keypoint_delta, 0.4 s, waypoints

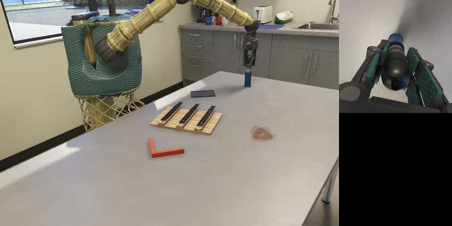R 473 461 1672, -2 100 -4, -75 1 66, 33. Base. Camera 1374, -3 42 91, 100 6 0

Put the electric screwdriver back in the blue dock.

R500499501493499507507499494 B500500500
